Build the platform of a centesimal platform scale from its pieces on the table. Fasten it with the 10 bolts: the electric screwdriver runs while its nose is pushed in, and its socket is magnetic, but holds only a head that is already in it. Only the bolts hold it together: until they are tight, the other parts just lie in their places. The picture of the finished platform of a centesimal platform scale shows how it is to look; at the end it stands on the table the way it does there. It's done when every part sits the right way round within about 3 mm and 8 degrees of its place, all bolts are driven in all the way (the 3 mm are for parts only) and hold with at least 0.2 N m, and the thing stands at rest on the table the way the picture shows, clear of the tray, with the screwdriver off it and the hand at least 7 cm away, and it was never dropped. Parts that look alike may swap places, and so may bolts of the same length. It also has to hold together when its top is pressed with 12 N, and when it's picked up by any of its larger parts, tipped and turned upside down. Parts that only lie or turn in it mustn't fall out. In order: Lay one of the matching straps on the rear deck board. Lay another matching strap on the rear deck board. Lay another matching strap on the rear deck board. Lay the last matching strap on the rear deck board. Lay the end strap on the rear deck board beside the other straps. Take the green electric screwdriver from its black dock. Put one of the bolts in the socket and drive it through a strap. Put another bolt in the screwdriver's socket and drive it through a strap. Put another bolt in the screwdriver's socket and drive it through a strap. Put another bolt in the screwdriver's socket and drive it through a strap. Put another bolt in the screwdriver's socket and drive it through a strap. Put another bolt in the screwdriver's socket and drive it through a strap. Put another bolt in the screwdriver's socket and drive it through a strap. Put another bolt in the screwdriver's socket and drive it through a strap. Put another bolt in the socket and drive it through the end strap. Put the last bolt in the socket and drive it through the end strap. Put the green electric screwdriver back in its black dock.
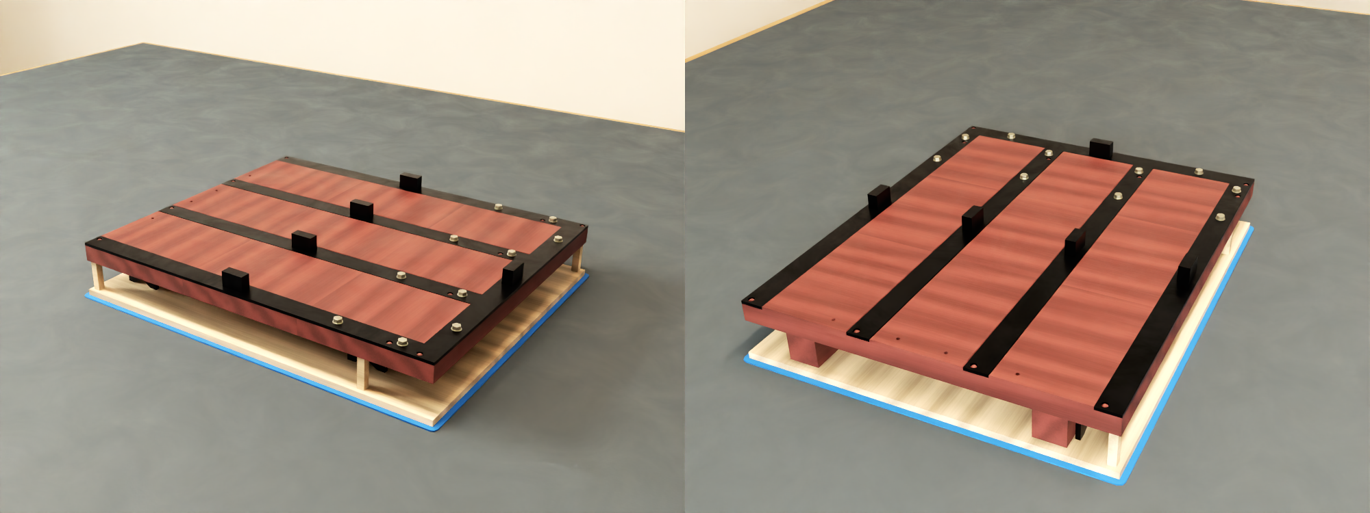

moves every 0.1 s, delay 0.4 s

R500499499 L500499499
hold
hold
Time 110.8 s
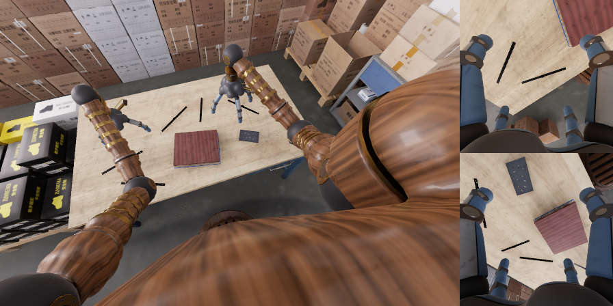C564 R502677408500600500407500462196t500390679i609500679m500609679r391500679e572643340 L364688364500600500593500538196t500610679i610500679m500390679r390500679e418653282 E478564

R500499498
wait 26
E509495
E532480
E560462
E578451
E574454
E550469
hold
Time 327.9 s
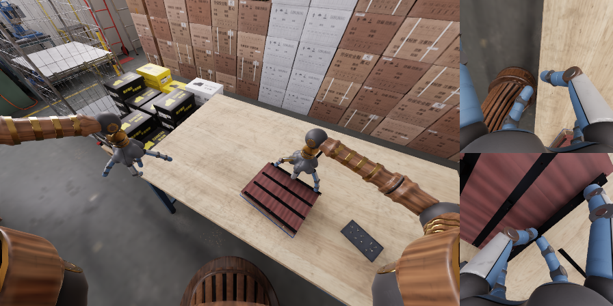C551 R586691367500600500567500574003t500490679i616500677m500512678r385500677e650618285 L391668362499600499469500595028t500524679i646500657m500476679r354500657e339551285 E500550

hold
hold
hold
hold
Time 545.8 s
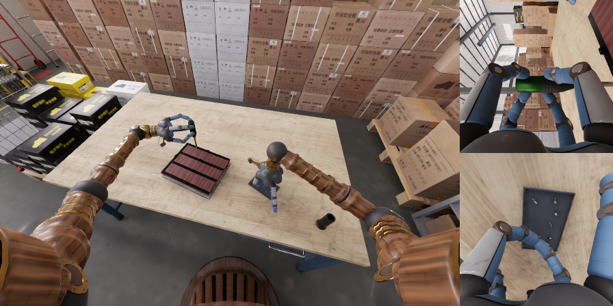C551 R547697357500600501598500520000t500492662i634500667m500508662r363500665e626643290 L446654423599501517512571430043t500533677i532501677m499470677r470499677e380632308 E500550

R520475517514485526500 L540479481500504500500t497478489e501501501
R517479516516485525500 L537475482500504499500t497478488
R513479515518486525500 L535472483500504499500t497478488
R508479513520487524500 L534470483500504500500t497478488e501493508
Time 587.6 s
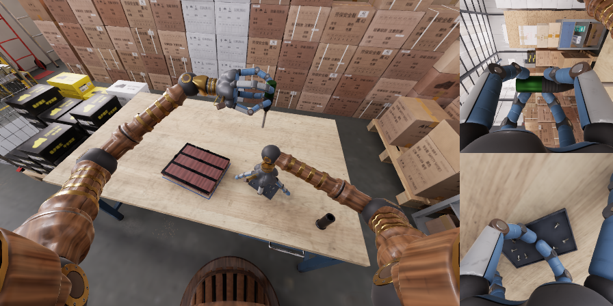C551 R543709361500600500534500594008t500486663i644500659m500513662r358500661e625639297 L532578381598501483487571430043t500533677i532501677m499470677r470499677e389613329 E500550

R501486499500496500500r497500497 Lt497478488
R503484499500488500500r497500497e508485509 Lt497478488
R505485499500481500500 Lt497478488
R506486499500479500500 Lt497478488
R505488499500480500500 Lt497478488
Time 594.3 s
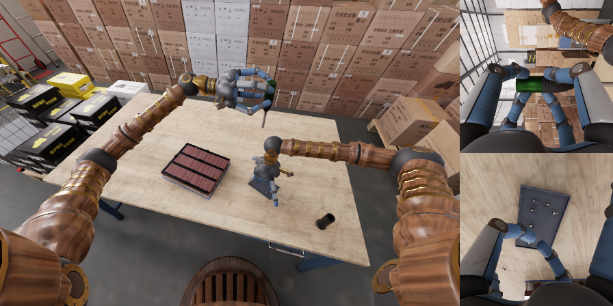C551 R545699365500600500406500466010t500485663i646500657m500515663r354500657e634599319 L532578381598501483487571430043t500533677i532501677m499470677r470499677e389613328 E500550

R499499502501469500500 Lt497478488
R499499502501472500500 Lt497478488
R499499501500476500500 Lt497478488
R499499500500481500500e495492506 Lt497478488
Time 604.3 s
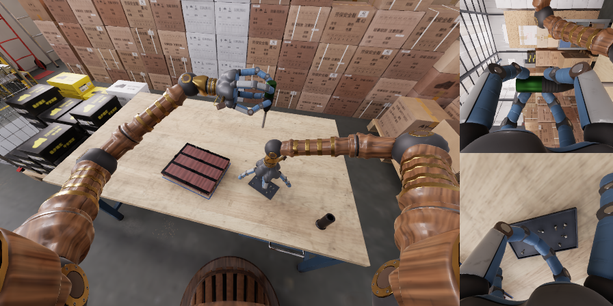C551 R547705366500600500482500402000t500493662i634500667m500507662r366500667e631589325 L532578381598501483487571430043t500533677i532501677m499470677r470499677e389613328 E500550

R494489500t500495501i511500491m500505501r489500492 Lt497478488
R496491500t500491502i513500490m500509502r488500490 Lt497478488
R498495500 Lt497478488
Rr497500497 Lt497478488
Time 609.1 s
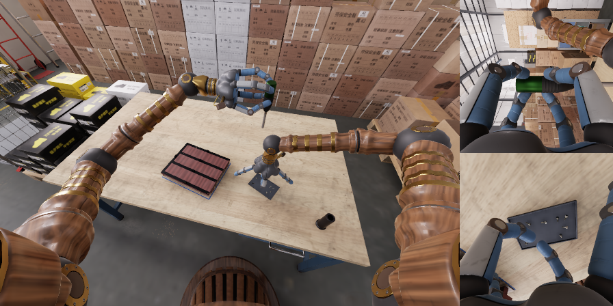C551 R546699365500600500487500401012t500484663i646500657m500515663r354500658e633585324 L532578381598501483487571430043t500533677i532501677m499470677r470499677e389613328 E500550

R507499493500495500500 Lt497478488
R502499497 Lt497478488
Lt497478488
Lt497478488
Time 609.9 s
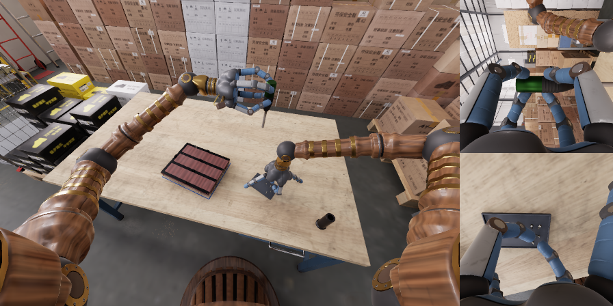C551 R557698357500600500510500401014t500484663i646500657m500516663r354500658e641580318 L532578381598501483487571430043t500533677i532501677m499470677r470499677e389613328 E500550

Lt497478488
Lt497478488
Lt497478488
Lt497478488
Lt497478488
Lt497478488
Lt497478488
Lt497478488
Lt497478488
Lt497478488
Lt497478488
Lt497478488
Lt497478488
Lt497478488
Lt497478488
Lt497478488
Lt497478488
Lt497478488
Lt497478488
Lt497478488
Lt497478488
Lt497478488
Lt497478488
Lt497478488
Lt497478488
Lt497478488
Lt497478488
Lt497478488
Lt497478488
Lt497478488
Lt497478488
Lt497478488
Lt497478488
Lt497478488
Lt497478488
Lt497478488
Lt497478488
Lt497478488
Lt497478488
R500501499500501500500 Lt497478488
R503507499500503500500 Lt497478488
R505513500500505500500 Lt497478488
R506515501500506500500 Lt497478488
R506514500500506500500 Lt497478488
R504512499 Lt497478488
R502508499 Lt497478488
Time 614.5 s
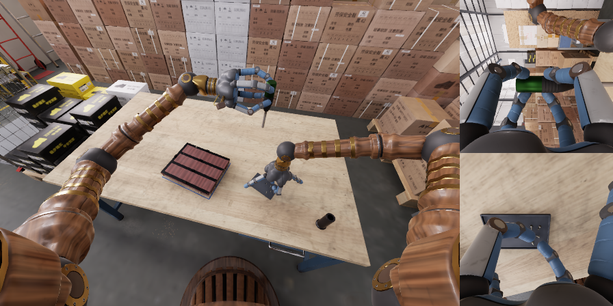C551 R557700357500600500508500400014t500484663i646500657m500516663r354500658e641581318 L532578381598501483487571430043t500533677i532501677m499470677r470499677e389613329 E500550

R499504499 Lt497478488
R499502499 Lt497478488
R499500499 Lt497478488
Lt497478488
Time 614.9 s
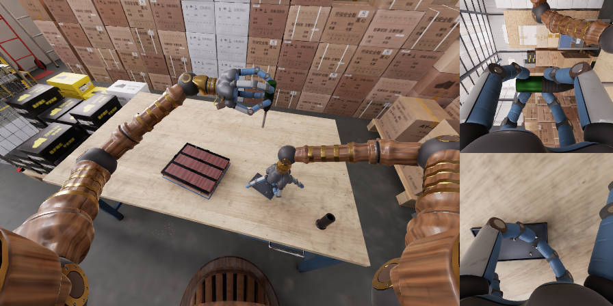C551 R560707358500600500500500400014t500484663i646500657m500516663r354500658e641586316 L532578381598501483487571430043t500533677i532501677m499470677r470499677e389613328 E500550

Rt500504500m500497500 Lt497478488
Rt500505500m500495500 Lt497478488
Rt500505500 Lt497478488
Rt500505500m500495500 Lt497478488
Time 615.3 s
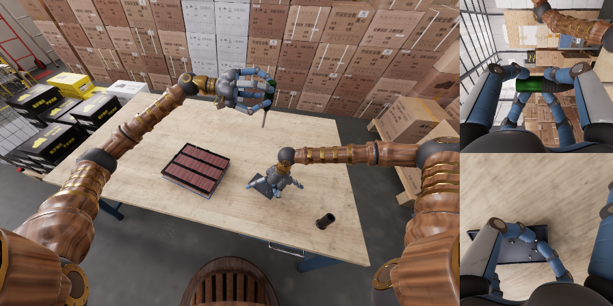C551 R560708358500600500501500400014t500484663i646500657m500516663r354500658e641587316 L532578381598501483487571430043t500533677i532501677m499470677r470499677e389613328 E500550

Rt500505500m500495500 Lt497478488
Rt500505500m500495500 Lt497478488
Rt500501499m500498499 Lt497478488
Rt500501498i497500503m500497497r504500504 Lt497478488
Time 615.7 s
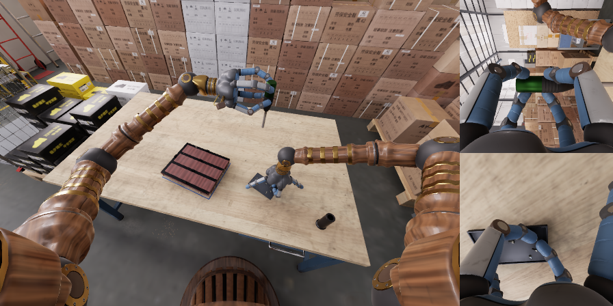C551 R560708358500600500501500400004t500489663i646500657m500512663r354500658e641587316 L532578381598501483487571430043t500533677i532501677m499470677r470499677e389613329 E500550

Rt500501497i495500504r507500506 Lt497478488
Ri495500504 Lt497478488
Ri496500503r503500503 Lt497478488
Ri494500504m500498498r503500502 Lt497478488
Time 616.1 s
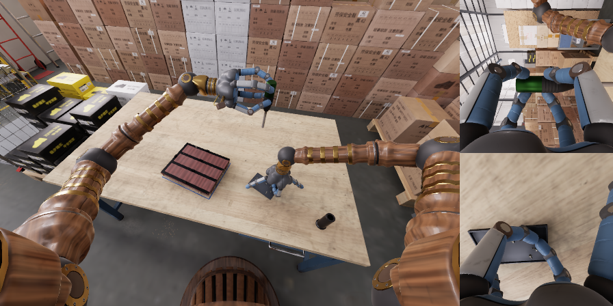C551 R560708358500600500501500400000t500491664i646500658m500510664r355500658e641587316 L532578381598501483487571430043t500533677i532501677m499470677r470499677e389613329 E500550

Ri494500505r503500502 Lt497478488
R499497498 Lt497478488
R499494498i497500502r503500502 Lt497478488
R499492499t500501499i499500501 Lt497478488
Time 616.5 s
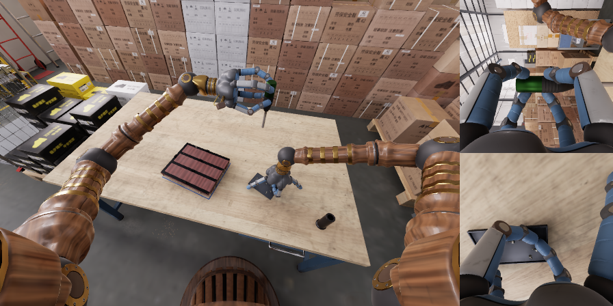C551 R560708358500600500501500400000t500491663i639500663m500510663r361500664e641587316 L532578381598501483487571430043t500533677i532501677m499470677r470499677e389613329 E500550

R499491499 Lt497478488
R500490499500501499500i499500500 Lt497478488
R500491499i501500499 Lt497478488
R499495499500500500500i501500499 Lt497478488
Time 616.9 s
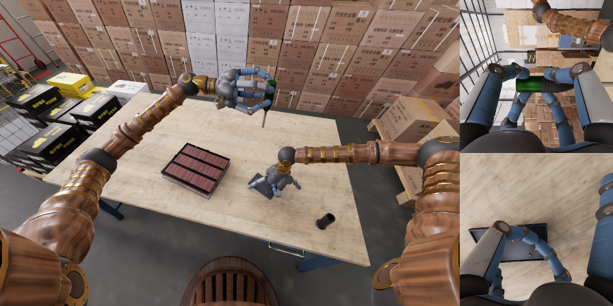C551 R560707358500600500501500400000t500491663i634500667m500510663r365500666e641586316 L532578381598501483487571430043t500533677i532501677m499470677r470499677e389613328 E500550

R499498499i500499500 Lt497478488
Ri499500501 Lt497478488
Lt497478488
Lt497478488
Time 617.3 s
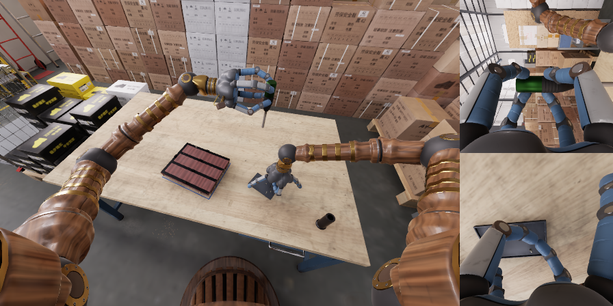C551 R560703358501600500500500400000t500491663i635500666m500510663r365500666e642584316 L532578381598501482487571430043t500533677i532501677m499470677r470499677e389613329 E500550

Lt497478488
Ri500500499 Lt497478488
Lt497478488
Ri500500499 Lt497478488
Lt497478488
Lt497478488
Ri500500501 Lt497478488
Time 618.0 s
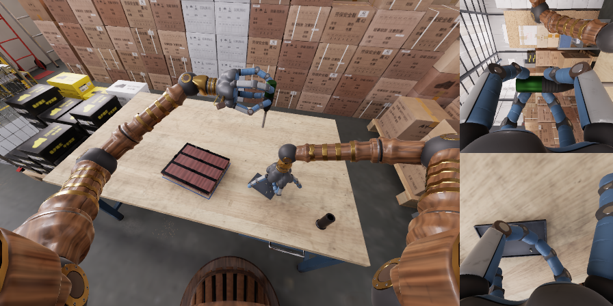C551 R560703358500600500500500400000t500491663i634500667m500510663r365500666e642584316 L532578381598501483487571430043t500533677i532501677m499470677r470499677e389613328 E500550

Lt497478488
Lt497478488
Lt497478488
Lt497478488
Lt497478488
Lt497478488
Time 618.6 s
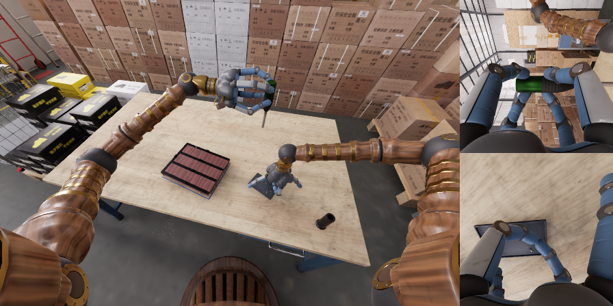C551 R560703358500600500500500400000t500491663i634500667m500510663r365500666e642584316 L532578381598501483487571430043t500533677i532501677m499470677r470499677e389613329 E500550

Lt497478488
Lt497478488
Lt497478488
Lt497478488
Lt497478488
Lt497478488
Lt497478488
Lt497478488
Lt497478488
R499499499 Lt497478488
R493500500500497500500 Lt497478488
R485502502500493500500 Lt497478488
R481502503500491500500e483501517 Lt497478488
R480502503500491500500 Lt497478488
R480502503501492500500 Lt497478488
R480502503501492500500 Lt497478488
R482503503500491500500 Lt497478488
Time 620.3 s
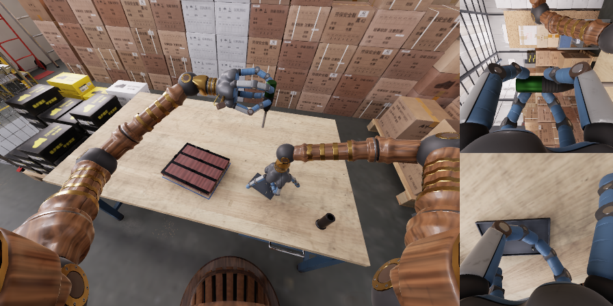C551 R555704358500600500507500400000t500491663i634500667m500510663r365500667e638584320 L532578381598501483487571430043t500533677i532501677m499470677r470499677e389613329 E500550

R484504502500492500500 Lt497478488
R489505501m500497498 Lt497478488
R496506499 Lt497478488
Lt497478488
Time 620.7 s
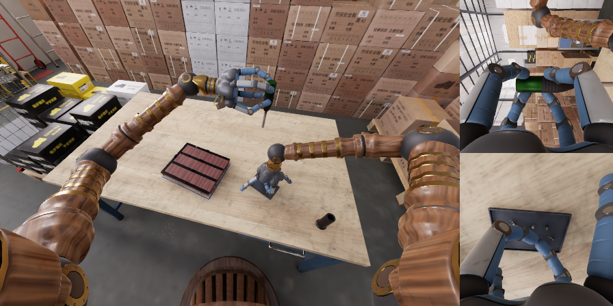C551 R548705360500600500518500402000t500491663i634500667m500510663r365500667e633585324 L532578381598501482487571430043t500533677i532501677m499470677r470499677e389613328 E500550

R500500499m500498498 Lt497478488
Rt500501500m500499500 Lt497478488
R499500499500499500500t500499500m500501500 Lt497478488
Lt497478488
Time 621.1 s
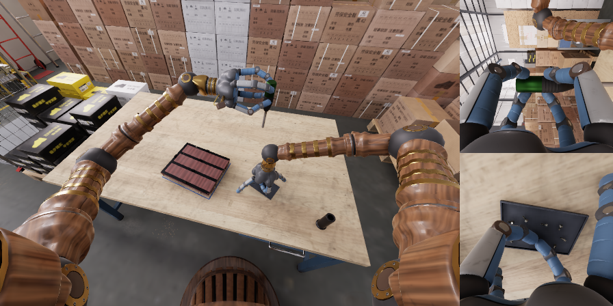C551 R544708361501600500526500403000t500491663i634500667m500510663r365500667e629587327 L532578381598501483487571430043t500533677i532501677m499470677r470499677e389613328 E500550

R500499499t500497500m500503500 Lt497478488
Rt500496500i503500498m500504500r497500498 Lt497478488
Rt500496500i507500494r493500495 Lt497478488
Ri509500493r491500493 Lt497478488
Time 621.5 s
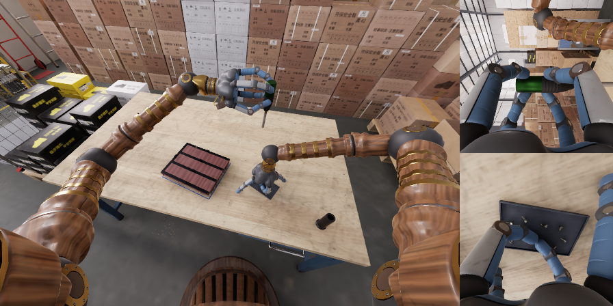C551 R543708361500600500526500403001t500490663i634500667m500511663r365500667e628587327 L532578381598501483487571430043t500533677i532501677m499470677r470499677e389613328 E500550

Ri508500493r493500494 Lt497478488
Rr495500496 Lt497478488
Ri502500498 Lt497478488
R499494499i505500496 Lt497478488
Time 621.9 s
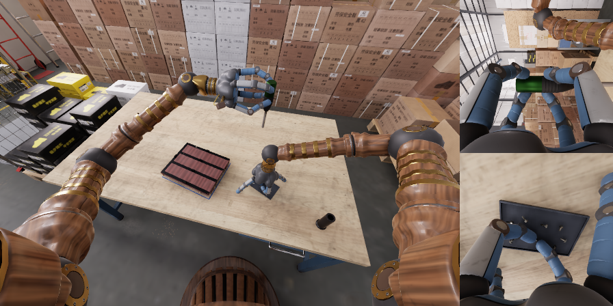C551 R544708361500600500526500403008t500486663i637500665m500514663r363500665e629587327 L532578381598501483487571430043t500533677i532501677m499470677r470499677e389613328 E500550

R499489499i505500496 Lt497478488
R495484498 Lt497478488
R490482497i501500499r500500499 Lt497478488
R490484497 Lt497478488
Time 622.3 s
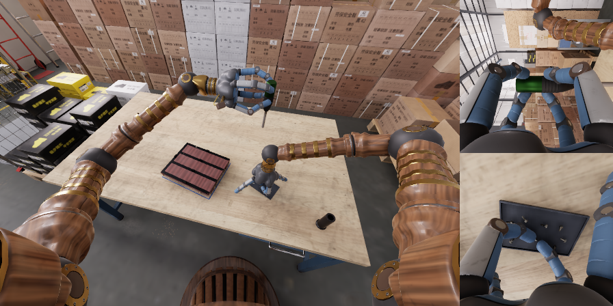C551 R544708361500600500526500403010t500485663i641500662m500515663r354500658e629587327 L532578381598501483487571430043t500533677i532501677m499470677r470499677e389613328 E500550

R492488497r499500499 Lt497478488
R495492498i502500498r497500497 Lt497478488
Rr497500497 Lt497478488
Rr495500496 Lt497478488
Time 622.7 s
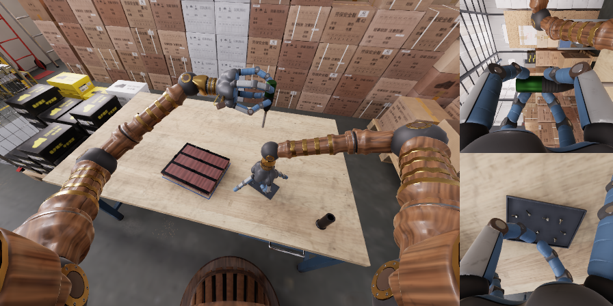C551 R541702360500600500526500403010t500485663i645500659m500515663r355500658e628584328 L532578381598501482487571430043t500533677i532501677m499470677r470499677e389613328 E500550

Lt497478488
Rr495500496 Lt497478488
Lt497478488
Lt497478488
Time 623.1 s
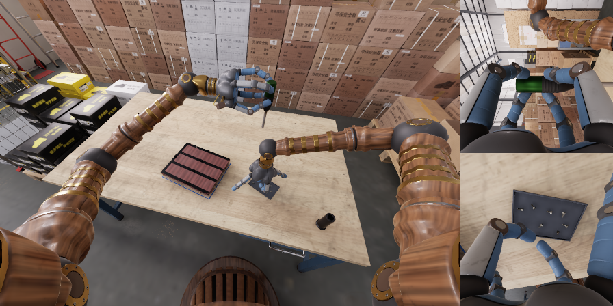C551 R539698360500600500526500403010t500485663i644500659m500515663r358500661e628582329 L532578381598501483487571430043t500533677i532501677m499470677r470499677e389613328 E500550

Lt497478488
Lt497478488
Lt497478488
Lt497478488
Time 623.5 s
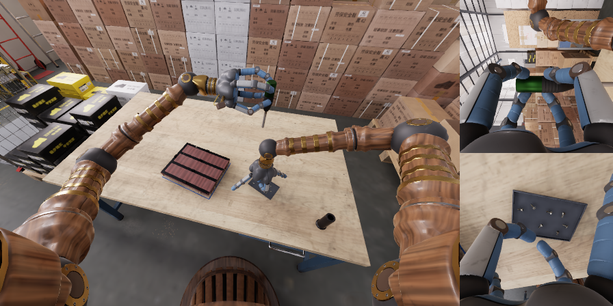C551 R539698360500600500526500403010t500485663i644500659m500515663r354500658e628582329 L532578381598501483487571430043t500533677i532501677m499470677r470499677e389613328 E500550

Lt497478488
Lt497478488
Lt497478488
Lt497478488
Lt497478488
Lt497478488
Lt497478488
Lt497478488
Lt497478488
Lt497478488
Lt497478488
Lt497478488
Lt497478488
Lt497478488
Lt497478488
Lt497478488
Lt497478488
Lt497478488
Lt497478488
Lt497478488
Lt497478488
Lt497478488
Lt497478488
Lt497478488
Lt497478488
Lt497478488
Lt497478488
Lt497478488
Lt497478488
Lt497478488
Lt497478488
Lt497478488
Lt497478488
Lt497478488
Lt497478488
R500500499 Lt497478488
R501506499500499500500 Lt497478488
R504513499500498500500e497505501 Lt497478488
R504517500501497500500 Lt497478488
R503517500501497500500 Lt497478488
R502514499 Lt497478488
R500509499 Lt497478488
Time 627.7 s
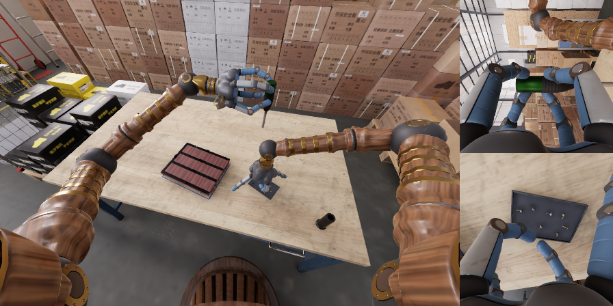C551 R540701360500600500527499404010t500485663i644500659m500515663r354500657e628583329 L532578381598501483487571430043t500533677i532501677m499470677r470499677e389613329 E500550

R500506499 Lt497478488
R500505499 Lt497478488
Lt497478488
R500503498t500501501i502500498m500499501 Lt497478488
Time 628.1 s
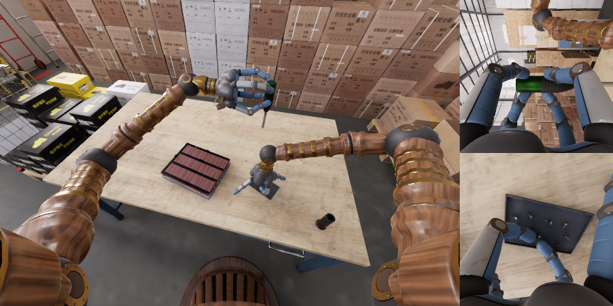C551 R541708360500600500530500405010t500485663i644500659m500515663r354500657e627587329 L532578381598501483487571430043t500533677i532501677m499470677r470499677e389613328 E500550

Rt500504501m500497501 Lt497478488
Lt497478488
Rt500503502m500497502 Lt497478488
Rt500503502m500497502 Lt497478488
